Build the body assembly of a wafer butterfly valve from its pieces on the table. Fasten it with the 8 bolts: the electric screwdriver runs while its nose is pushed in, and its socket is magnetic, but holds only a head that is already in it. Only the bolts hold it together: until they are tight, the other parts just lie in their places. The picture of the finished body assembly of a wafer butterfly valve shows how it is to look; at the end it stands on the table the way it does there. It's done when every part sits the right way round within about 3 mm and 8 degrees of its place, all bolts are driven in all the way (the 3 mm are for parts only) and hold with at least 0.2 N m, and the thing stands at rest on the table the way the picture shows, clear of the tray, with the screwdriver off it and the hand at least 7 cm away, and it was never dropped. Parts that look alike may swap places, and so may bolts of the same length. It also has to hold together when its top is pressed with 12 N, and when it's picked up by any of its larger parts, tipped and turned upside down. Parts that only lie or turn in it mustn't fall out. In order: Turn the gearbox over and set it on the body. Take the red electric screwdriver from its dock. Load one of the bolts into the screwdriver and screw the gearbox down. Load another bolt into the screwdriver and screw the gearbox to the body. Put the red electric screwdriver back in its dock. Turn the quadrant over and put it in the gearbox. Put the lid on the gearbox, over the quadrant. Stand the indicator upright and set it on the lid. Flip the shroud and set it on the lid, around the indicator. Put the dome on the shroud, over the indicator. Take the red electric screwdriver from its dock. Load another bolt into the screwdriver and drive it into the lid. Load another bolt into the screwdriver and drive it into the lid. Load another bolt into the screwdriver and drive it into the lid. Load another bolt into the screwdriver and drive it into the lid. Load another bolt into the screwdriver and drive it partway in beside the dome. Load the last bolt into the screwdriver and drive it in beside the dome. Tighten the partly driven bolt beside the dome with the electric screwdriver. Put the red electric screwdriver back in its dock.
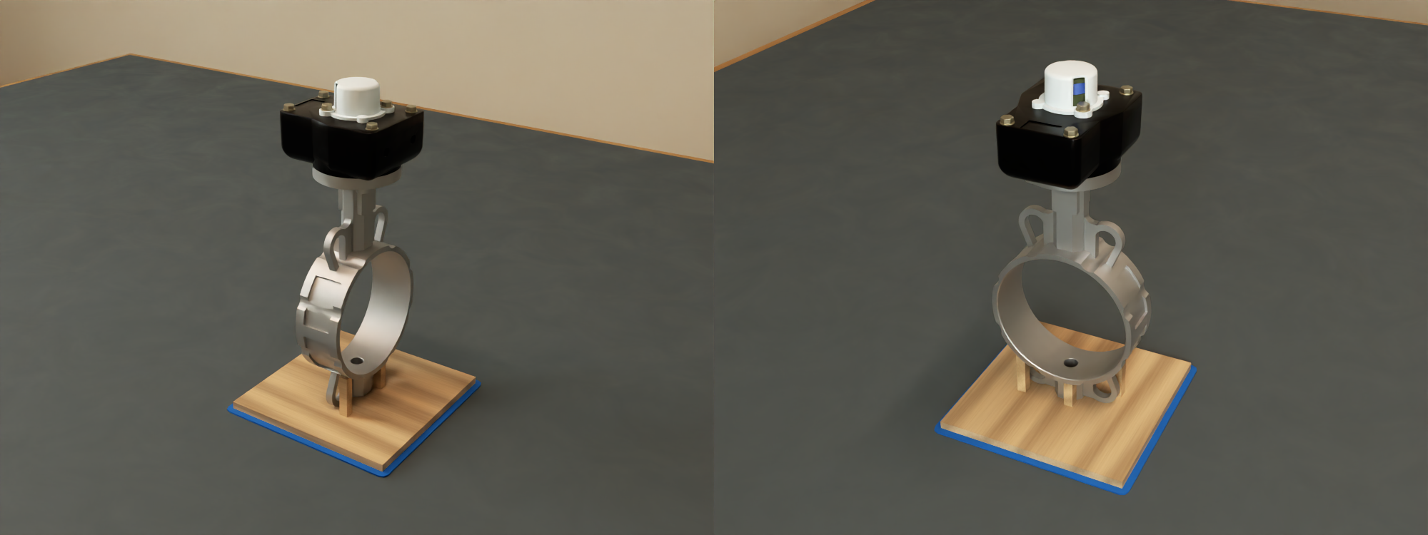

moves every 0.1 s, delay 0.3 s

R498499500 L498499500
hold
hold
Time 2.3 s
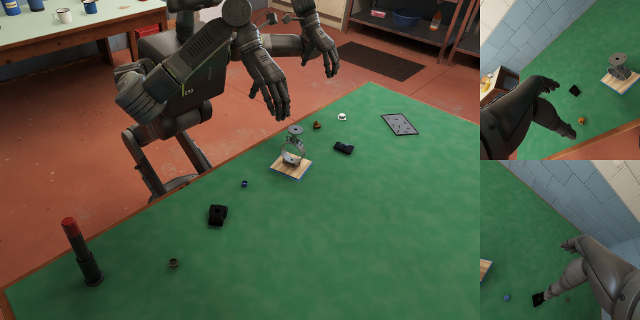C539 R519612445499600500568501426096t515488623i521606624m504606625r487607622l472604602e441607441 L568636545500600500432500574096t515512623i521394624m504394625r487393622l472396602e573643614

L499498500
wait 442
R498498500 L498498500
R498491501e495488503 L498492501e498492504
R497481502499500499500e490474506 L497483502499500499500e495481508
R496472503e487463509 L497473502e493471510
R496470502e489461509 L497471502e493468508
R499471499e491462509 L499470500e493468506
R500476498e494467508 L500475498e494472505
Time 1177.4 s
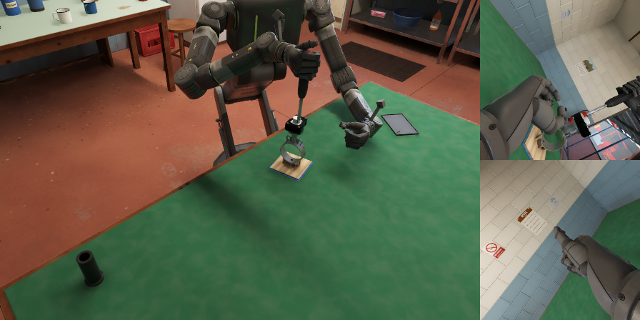C539 R563600485596496471470491405000t566595580i522538567m505535563r489534563l471546573e458644536 L587667496408467479477503597004t518467607i518439608m506456574r490460566l479461560e613678606

hold
hold
hold
hold
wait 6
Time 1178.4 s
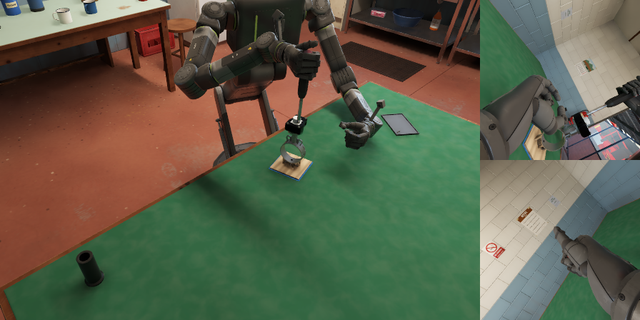C539 R563600485596496471470491405000t566595580i522538567m505535563r489534563l471546573e458644536 L587667496408467479477503597004t518467607i518439608m506456574r490460566l479461560e613678606

hold
hold
hold
hold
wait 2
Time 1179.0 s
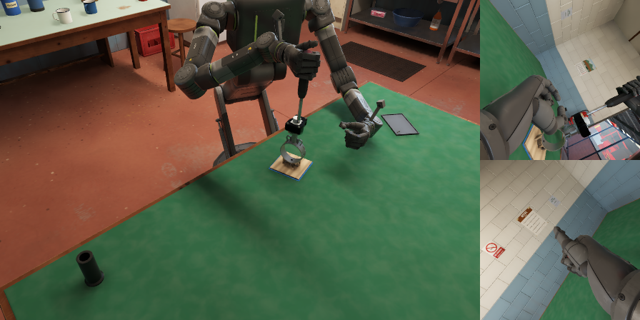C539 R563600485596496471470491405000t566595580i522538567m505535563r489534563l471546573e458644536 L587667496408467479477503597004t518467607i518439608m506456574r490460566l479461560e613678606

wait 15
R500499502
R501500503
R501501503
R500501502
R499501501
R499500501
R500500502
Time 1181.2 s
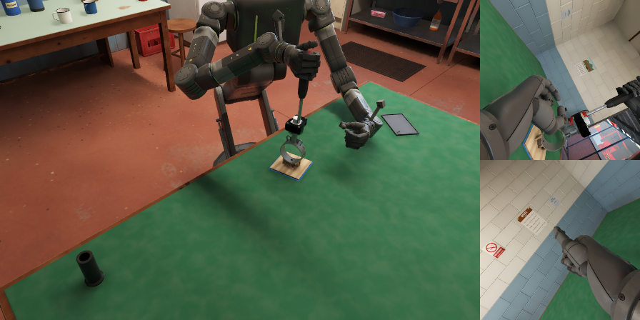C539 R563601486596496471470491405000t566595580i522538567m505535563r489534563l471546573e459644536 L587667496408467479477503597004t518467607i518439608m506456574r490460566l479461560e613678606

hold
R500499502
R499499501
R500499501
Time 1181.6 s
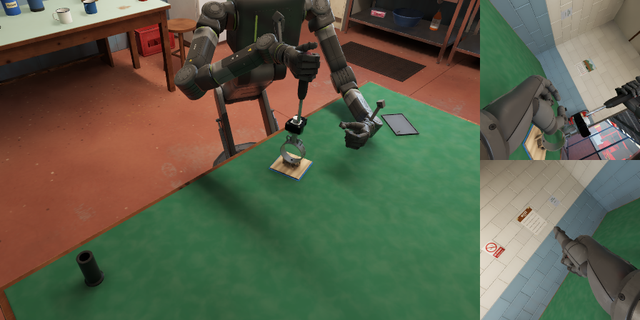C539 R563602486596496471470491405000t566595580i522538567m505535563r489534563l471546573e458645536 L587667496408467479477503597004t518467607i518439608m506456574r490460566l479461560e613678606

hold
R500498502
R499499502
hold
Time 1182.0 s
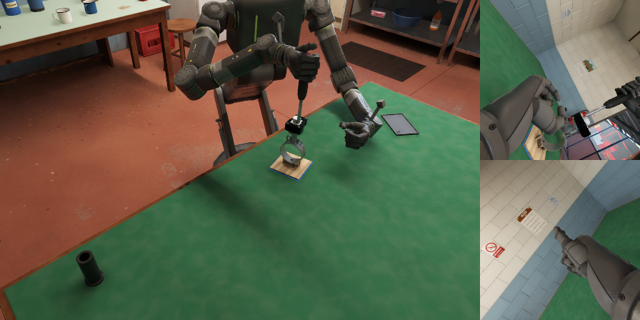C539 R563602486596496471470491405000t566595580i522538567m505535563r489534563l471546573e458645536 L587667496408467479477503597004t518467607i518439608m506456574r490460566l479461560e613678606

R499499501
hold
R500499501
Re499497499
hold
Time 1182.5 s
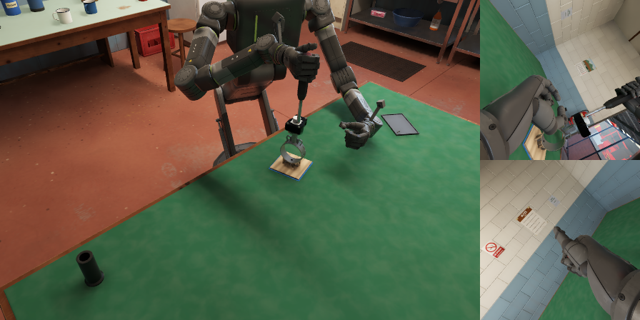C539 R563602486596496471470491405000t566595580i522538567m505535563r489534563l471546573e458645537 L587667496408467479477503597004t518467607i518439608m506456574r490460566l479461560e613678606

R500499502
R501501502
R501501502
R501500502
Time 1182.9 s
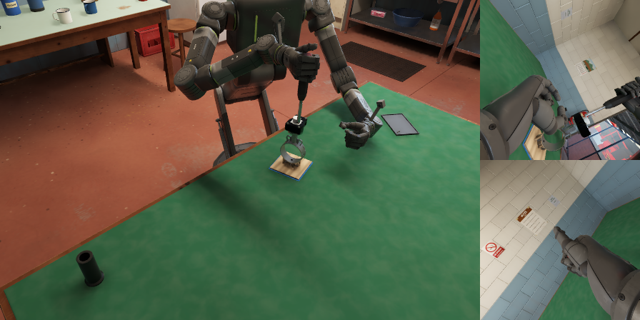C539 R563602486596496471470491405000t566595580i522538567m505535563r489534563l471546573e458645536 L587667496408467479477503597004t518467607i518439608m506456574r490460566l479461560e613678606

R500500502
hold
R499500501
hold
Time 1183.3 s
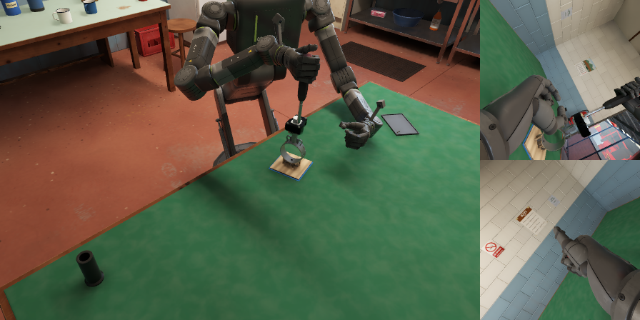C539 R563603486596496471470491405000t566595580i522538567m505535563r489534563l471546573e458646537 L587667496408467479477503597004t518467607i518439608m506456574r490460566l479461560e613678606

hold
R500500501
hold
hold
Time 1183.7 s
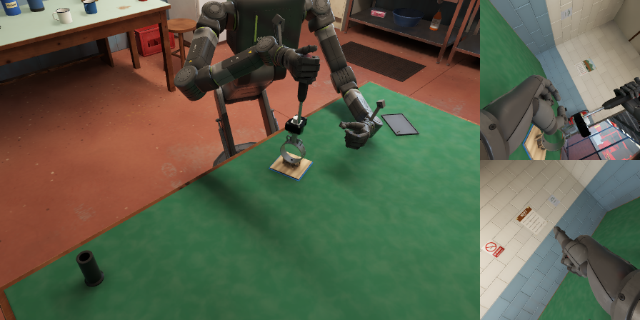C539 R563604486596496471470491405000t566595580i522538567m505535563r489534563l471546573e458646537 L587667496408467479477503597004t518467607i518439608m506456574r490460566l479461560e613678606

R500498501
hold
hold
hold
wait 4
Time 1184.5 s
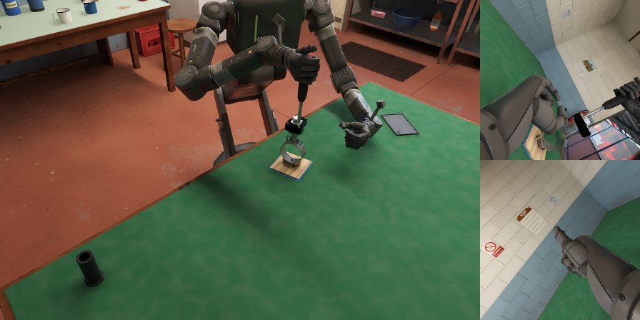C539 R563604486596496471470491405000t566595580i522538567m505535563r489534563l471546573e458646537 L587667496408467479477503597004t518467607i518439608m506456574r490460566l479461560e613678606

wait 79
R500500501 L504496504501500499500
R500501501 L509493508502499496500
R500502501 L519496514504497492500
R500504501 L526503518506496489500
L532508521508495486500
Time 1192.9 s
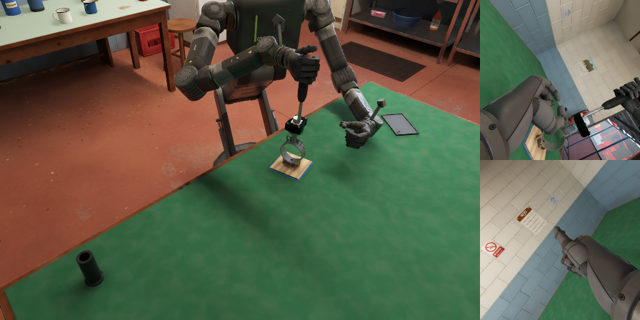C539 R563604486596496471470491405000t566595580i522538567m505535563r489534563l471546573e458646537 L587667497408468479477503597004t518467607i518439608m506456574r490460566l479461560e614678607

R500504500 L533509522510495484500
L533508523510495482500e545476532
L532508522511494481500
R499503500 L531508521511494480500
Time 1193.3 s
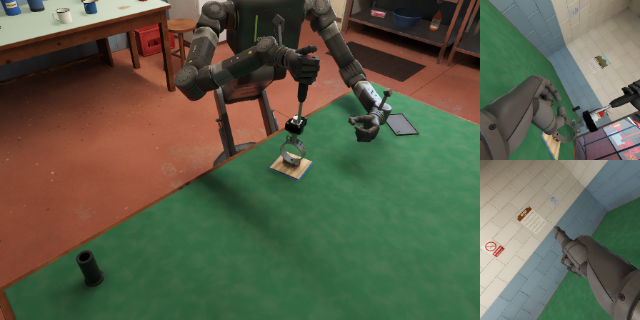C539 R563604487596497471471490405000t566595580i522538567m505535563r489534563l471546573e458646537 L598669504405487470470498596004t518467607i518439608m506456574r490460566l479461560e625676617

L529507520511494480500
L528507520512494480500
L528507520512494480500
R499504500 L528506520512494479500
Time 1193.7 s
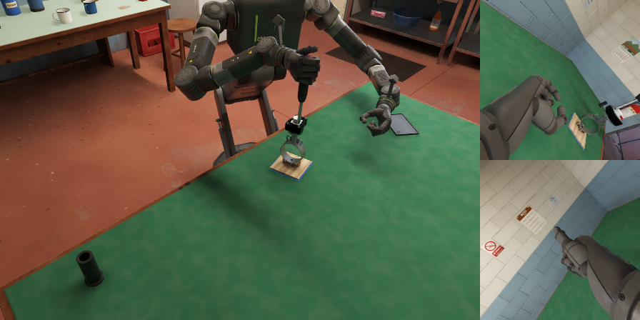C539 R564604487596497471471490405000t566595580i522538567m505535563r489534563l471546573e458646537 L611674513409517463461492592004t518467607i518439608m506456574r490460566l479461560e643665630

L527506520512494479500
L527506520512493480500
R498503500 L527508519512493480500
L527508519512494480500
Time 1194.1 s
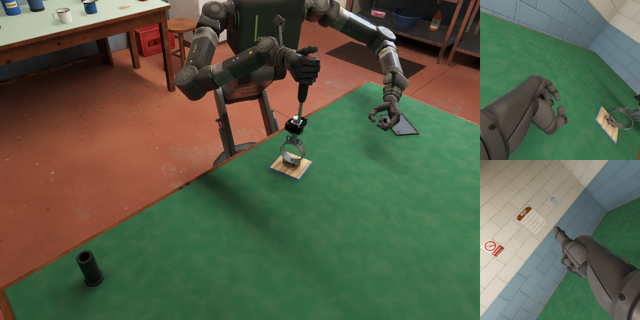C539 R564605487596497471471490405000t566595580i522538567m505535563r489534563l471546573e458646537 L624679520421548461451489586004t518467607i518439608m506456574r490460566l479461560e655647637

L527508518512494479500
L527508518511494480500
L527509519511494480500
L528509520511494481500
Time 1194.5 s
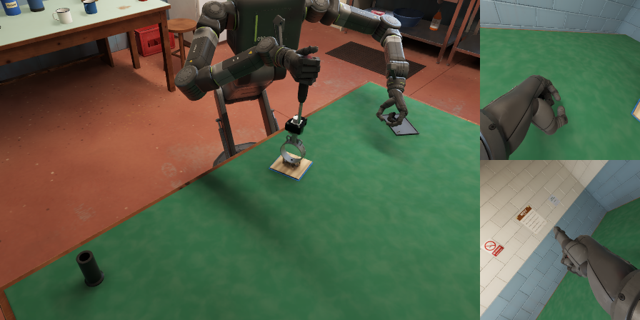C539 R564605487596497471471490405000t566595580i522538567m505535563r489534563l471546573e458647537 L636683529442573465440490579004t518467607i518439608m506456574r490460566l479461560e659636642

R498503500 L529510520511494481500
L527511518509494483500
L524512517508495486500
R498502500 L519513514507497489500
